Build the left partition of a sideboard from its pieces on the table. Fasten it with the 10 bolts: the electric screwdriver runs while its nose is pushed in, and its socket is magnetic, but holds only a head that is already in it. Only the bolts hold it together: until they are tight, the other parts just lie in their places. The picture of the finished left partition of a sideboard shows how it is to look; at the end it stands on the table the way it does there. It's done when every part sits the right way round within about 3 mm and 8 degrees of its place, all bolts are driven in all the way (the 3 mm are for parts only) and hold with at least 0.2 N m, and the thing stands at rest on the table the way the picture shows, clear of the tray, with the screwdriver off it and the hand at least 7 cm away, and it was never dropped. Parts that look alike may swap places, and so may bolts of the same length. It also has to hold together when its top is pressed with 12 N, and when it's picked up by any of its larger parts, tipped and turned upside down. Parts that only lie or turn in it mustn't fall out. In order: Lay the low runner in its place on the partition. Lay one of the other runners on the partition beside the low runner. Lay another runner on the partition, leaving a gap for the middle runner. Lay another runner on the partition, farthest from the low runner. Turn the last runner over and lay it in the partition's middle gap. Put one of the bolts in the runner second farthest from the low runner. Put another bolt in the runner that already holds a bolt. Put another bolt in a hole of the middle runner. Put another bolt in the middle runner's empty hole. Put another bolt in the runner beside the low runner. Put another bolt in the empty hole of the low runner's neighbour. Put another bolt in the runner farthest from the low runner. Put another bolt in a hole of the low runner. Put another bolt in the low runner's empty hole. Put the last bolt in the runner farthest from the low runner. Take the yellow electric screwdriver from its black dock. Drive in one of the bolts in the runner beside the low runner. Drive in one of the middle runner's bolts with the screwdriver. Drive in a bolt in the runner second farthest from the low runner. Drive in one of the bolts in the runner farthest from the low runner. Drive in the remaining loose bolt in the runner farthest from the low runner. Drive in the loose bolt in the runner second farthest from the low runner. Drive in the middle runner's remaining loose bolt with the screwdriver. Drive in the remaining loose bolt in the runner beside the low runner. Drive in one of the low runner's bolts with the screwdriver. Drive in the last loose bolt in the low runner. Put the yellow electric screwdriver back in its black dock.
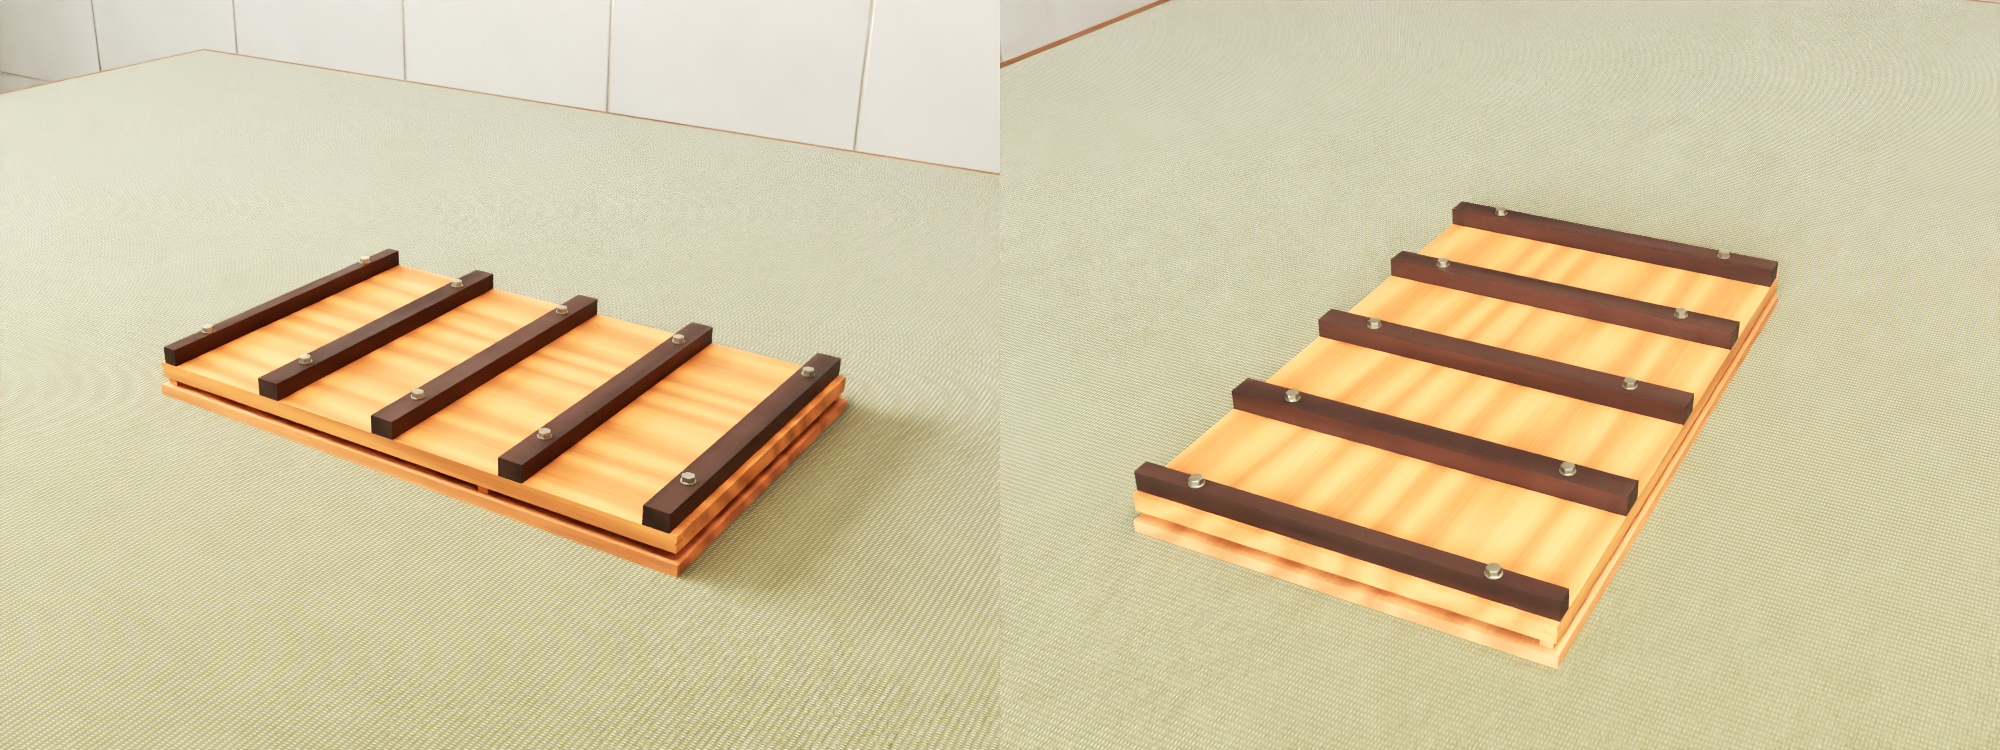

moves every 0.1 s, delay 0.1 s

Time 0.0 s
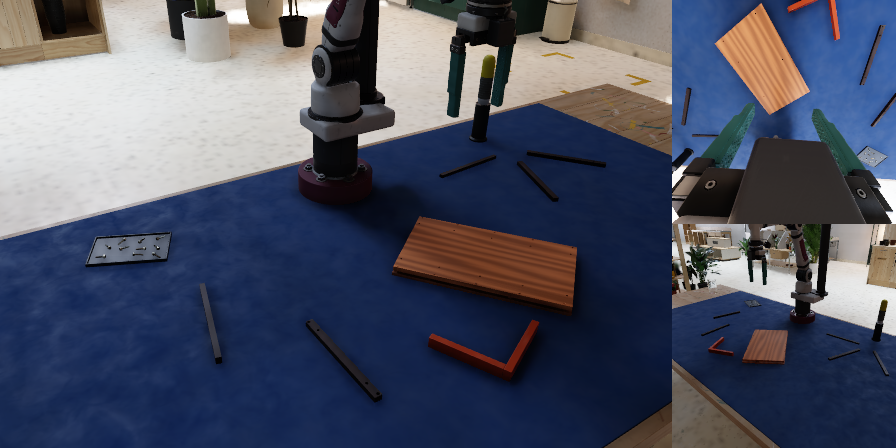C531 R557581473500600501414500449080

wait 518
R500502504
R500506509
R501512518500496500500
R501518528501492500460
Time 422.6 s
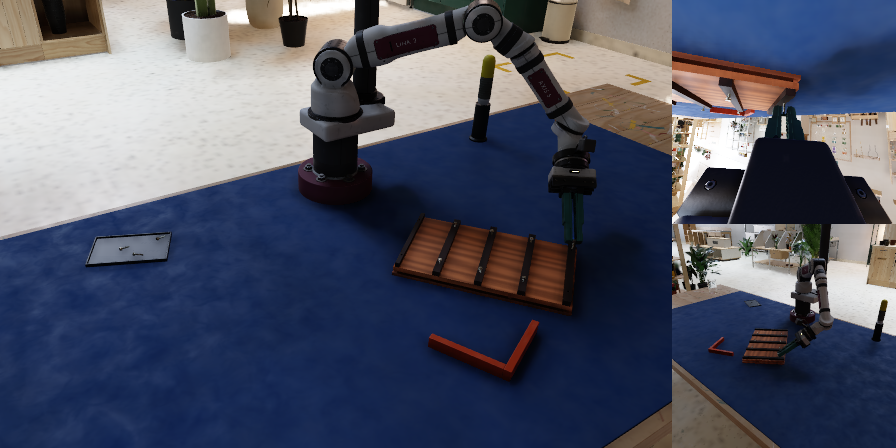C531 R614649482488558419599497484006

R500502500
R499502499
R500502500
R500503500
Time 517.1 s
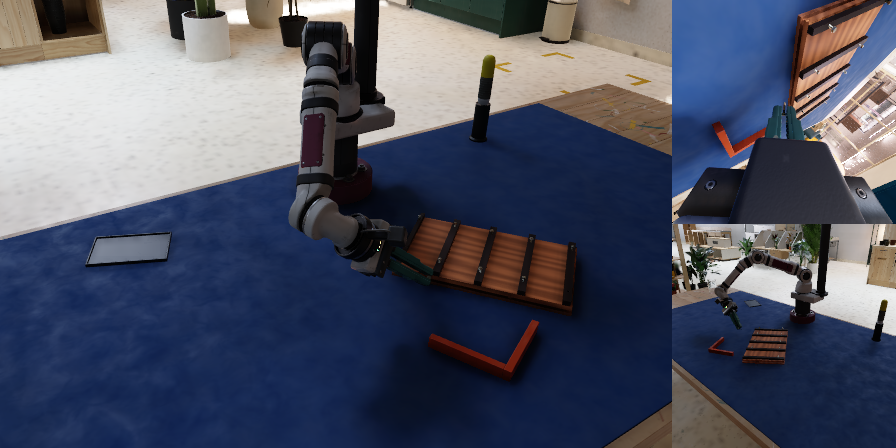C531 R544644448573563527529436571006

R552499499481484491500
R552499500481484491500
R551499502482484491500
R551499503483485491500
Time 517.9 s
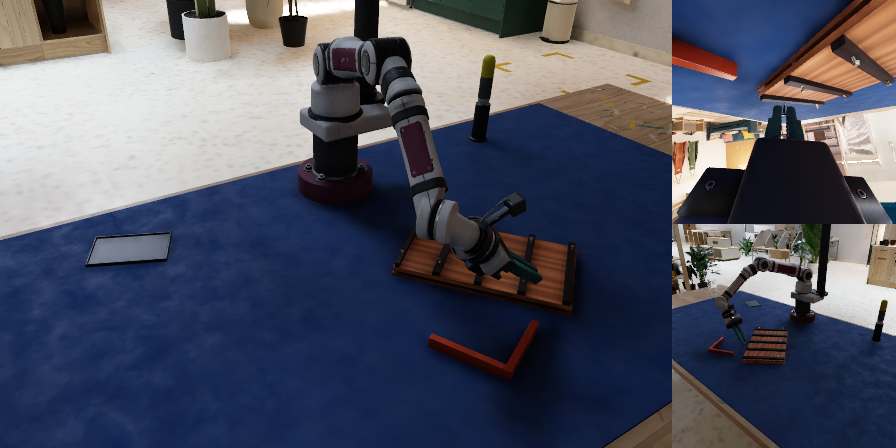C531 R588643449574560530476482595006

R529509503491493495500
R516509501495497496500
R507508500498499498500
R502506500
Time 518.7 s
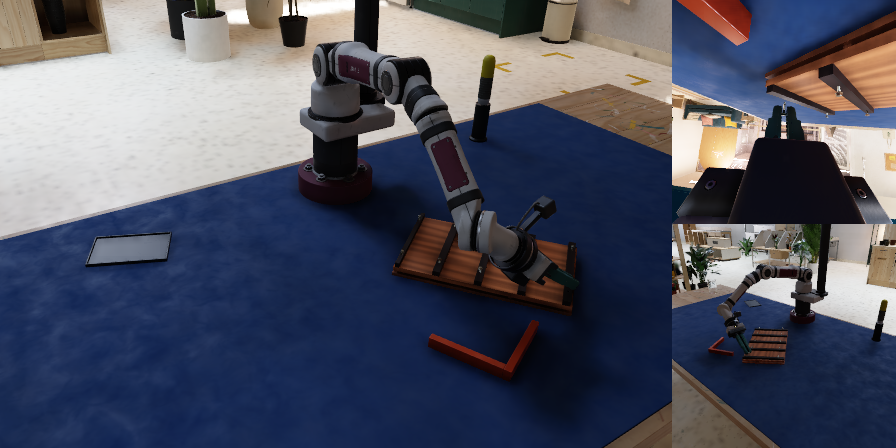C531 R601648451576558530464498593006

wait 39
R498501499
R497502499
R498502500
R500502500
R500502500
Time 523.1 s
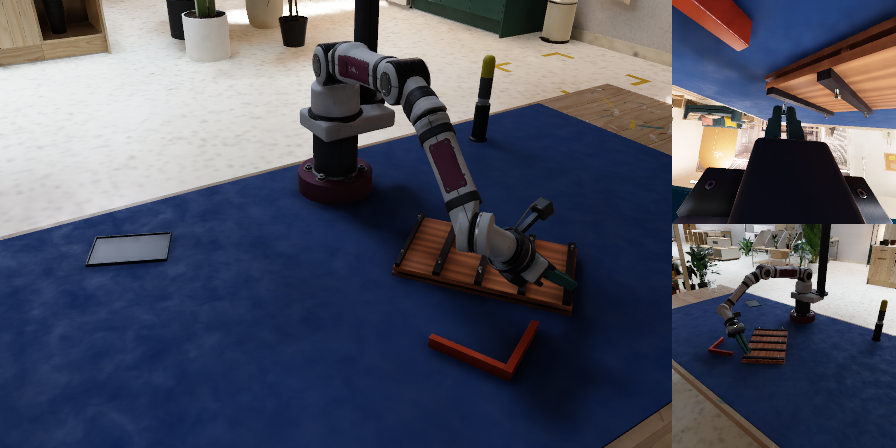C531 R600648450576558530464498593006

R500503500
R501503500
R501502500
R500502500
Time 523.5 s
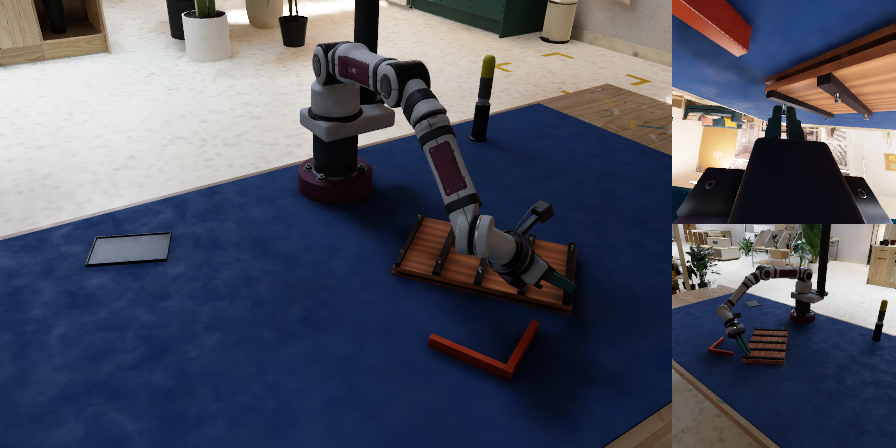C531 R601649450576558530464498593006

R500502500
R500503500
hold
R500501500
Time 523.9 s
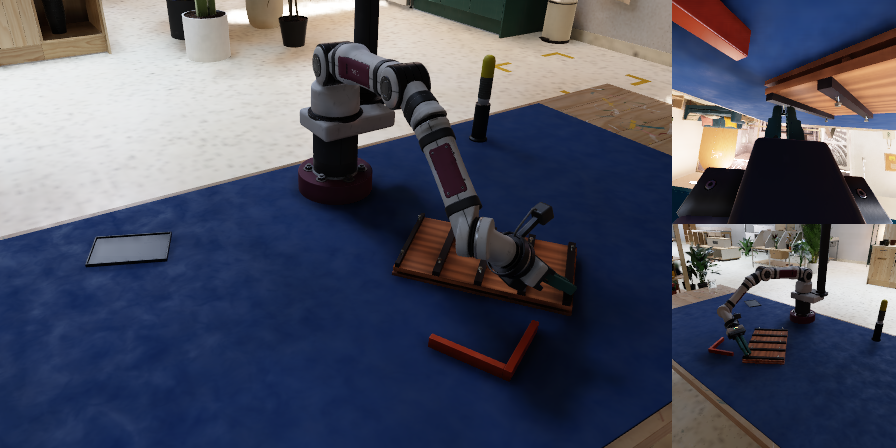C531 R601650450576558530464498593006

hold
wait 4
R500500500500500500514
R500500500500500500504
hold
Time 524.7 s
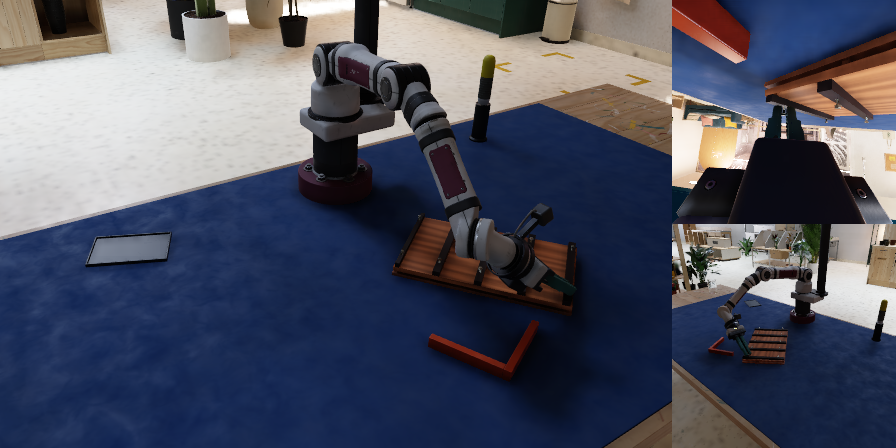C531 R601651450576558530464498593012

hold
hold
hold
hold
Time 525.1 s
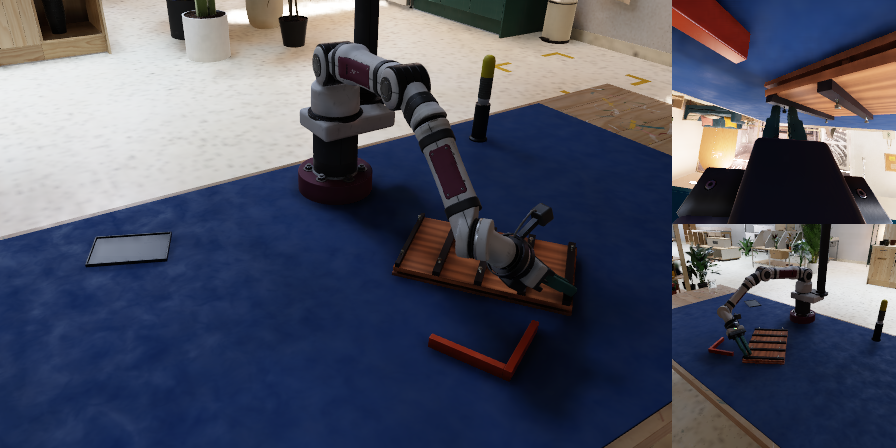C531 R601651450576558530464498593010

hold
hold
hold
hold
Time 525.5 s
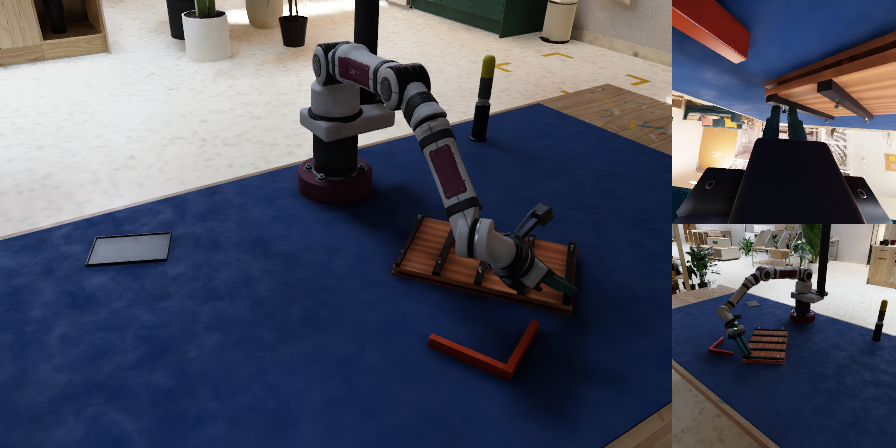C531 R601651450576558530464498593010

hold
hold
hold
hold
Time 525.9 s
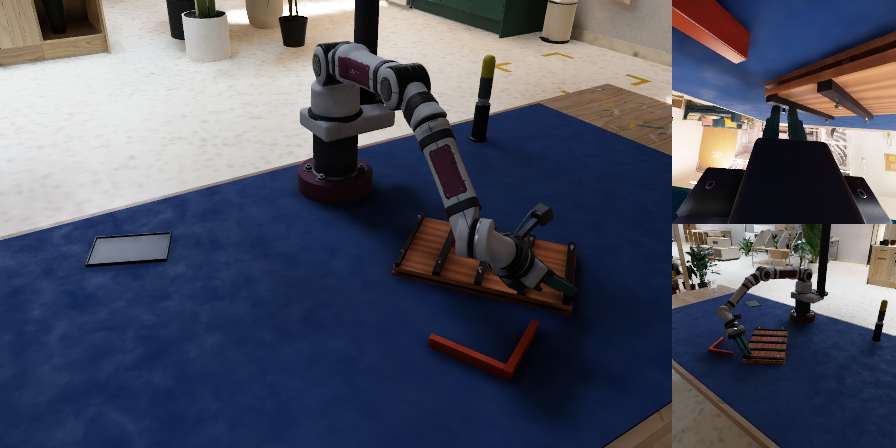C531 R601651450576558530464498593010

hold
hold
hold
hold
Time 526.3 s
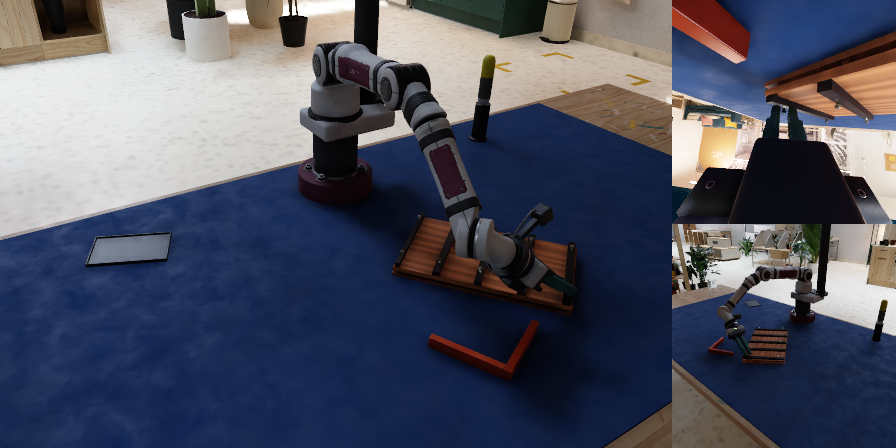C531 R601651450576558530464498593010

hold
hold
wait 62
R500497500
R500491500
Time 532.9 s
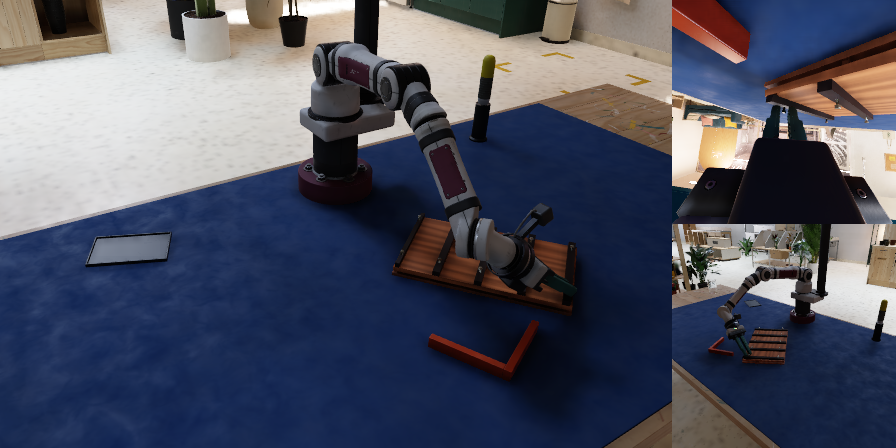C531 R601651450576558530464498593010

R500482504
R499473513502498502500
R499470526504496505500
R499474539507494508500
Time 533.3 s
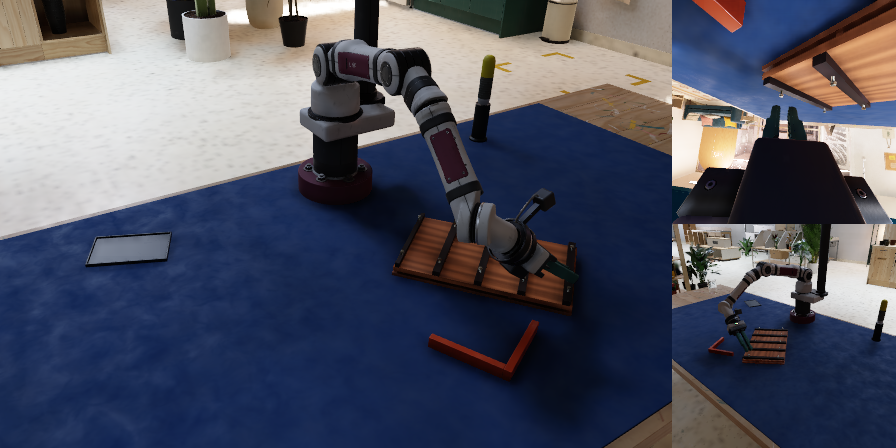C531 R601643453575559531463497593010

R499480547509492510500
R499485551510491511500
R499487552509490512540
R499487553508489513540
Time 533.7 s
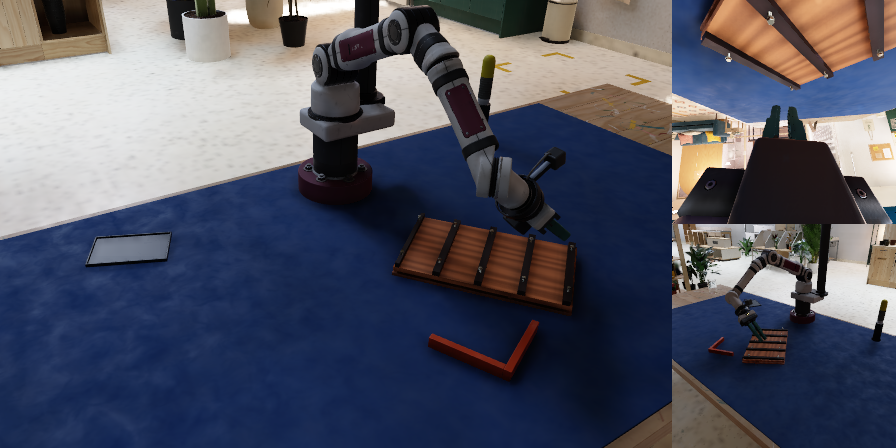C531 R600634472563564544456482588010

R499487553507489514540
R499487552505489514540
R499487551503488514532
R499487550502487514500
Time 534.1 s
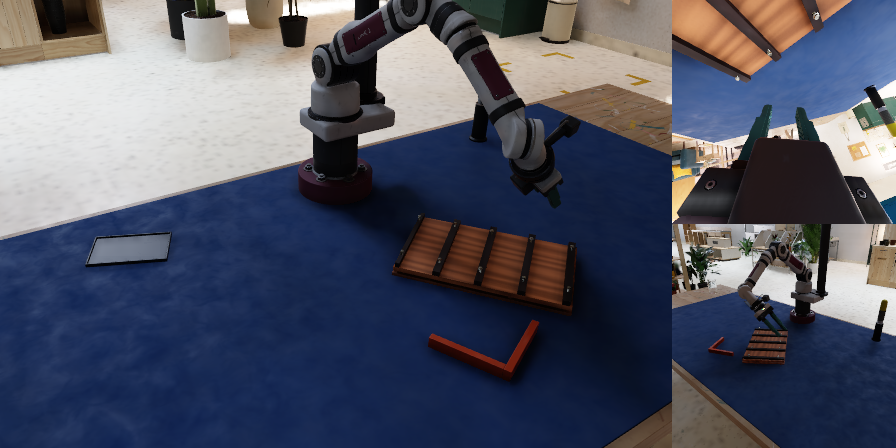C531 R600628494542570558449465579040

R499488550500486514500
R500489549499486514500
R500489548497486513500
R499488547495486512500
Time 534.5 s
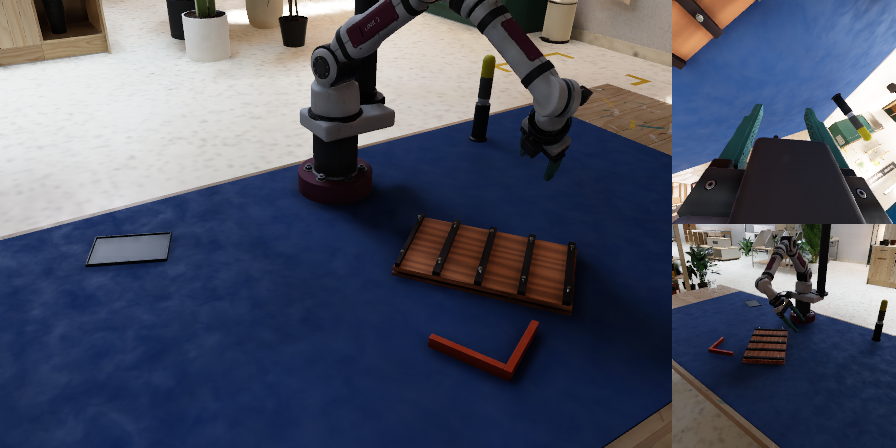C531 R600623515516576563443455569058

R499488547494487512500
R499488547493486511500
R499488546491486509500
R499489546490486508500
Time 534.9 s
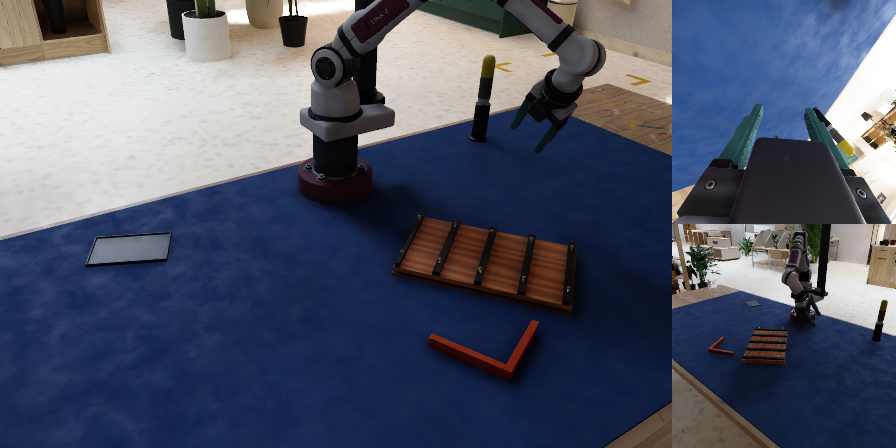C531 R599618536490583555438451562058

R499489546490487507500
R500489545489487505500
R500489545488487503500
R499490545488488502500
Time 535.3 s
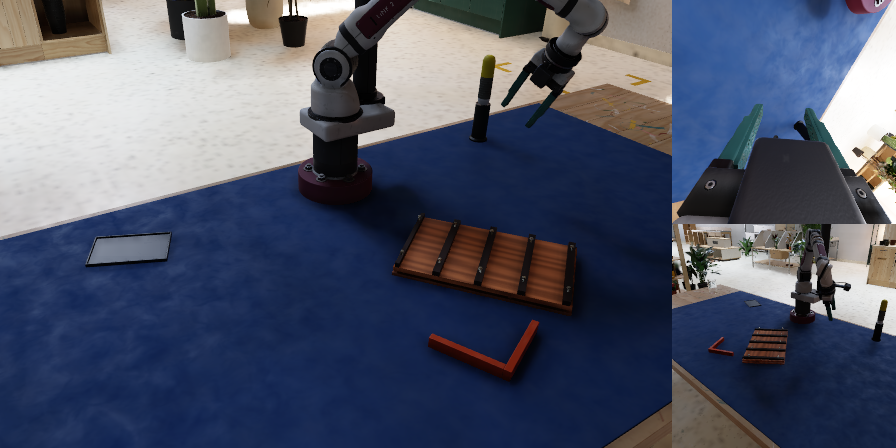C531 R599613556472589536431455557058

R499490545488488500500
R499489545489489499500
R500489546489490497500
R500489546490490495500
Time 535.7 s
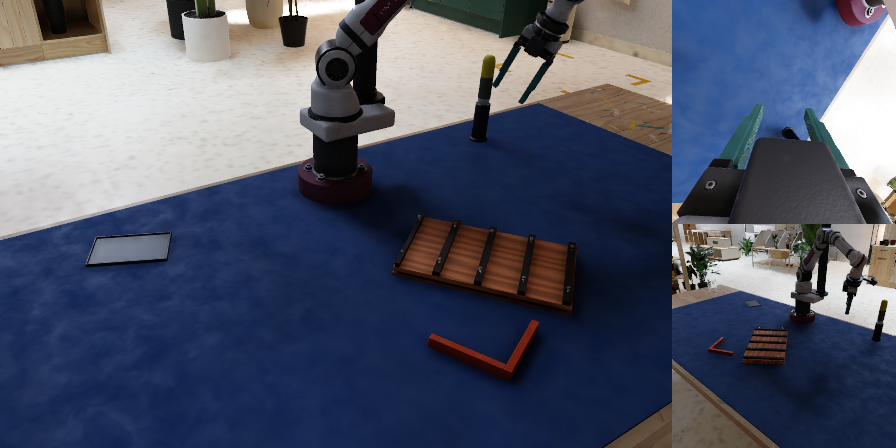C531 R598608575466593513422464551058

R500489547491491494500
R500489547492492493500
R500488547493492492500
R501488547494493491500
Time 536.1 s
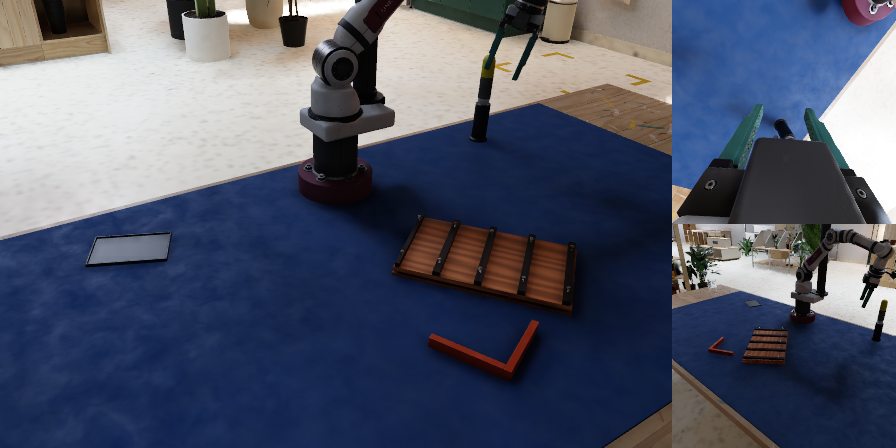C531 R598603596474596494412479544058

R500490548496494490500
R499492547498494490500
R500498540498495492500
R500509528498498496500
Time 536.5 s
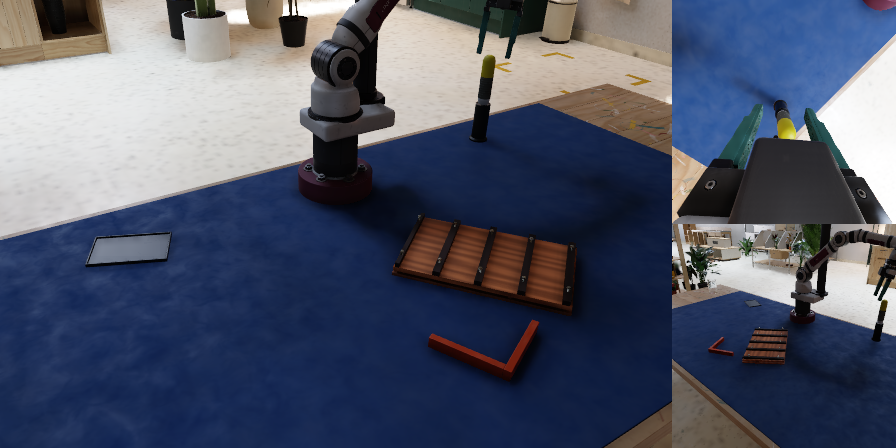C531 R598599616489598484407495535058

R500515515498500499500
R501512506
R501507501
R501503500
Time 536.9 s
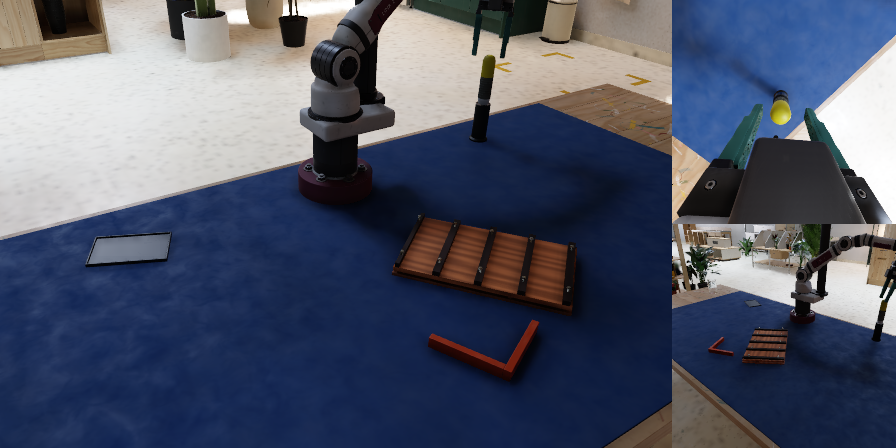C531 R597603624493598480406500534058

hold
hold
hold
hold
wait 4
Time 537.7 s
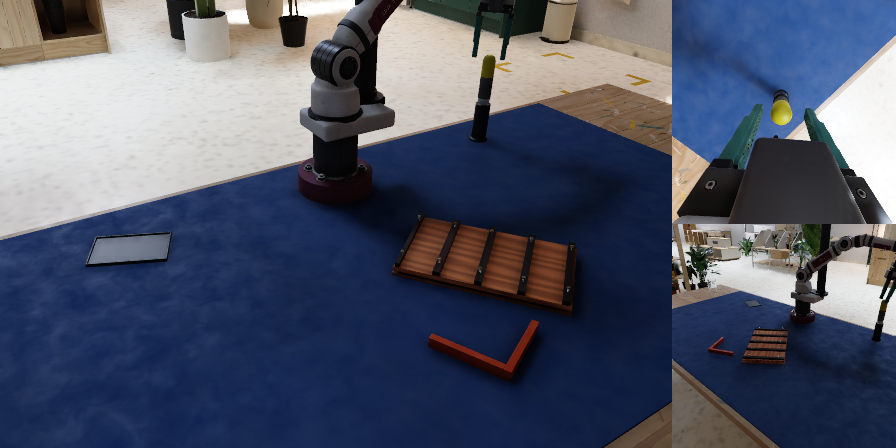C531 R598604624493598481406500534058

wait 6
R500504500
R500510500
R501519500
R502528499
R502530499
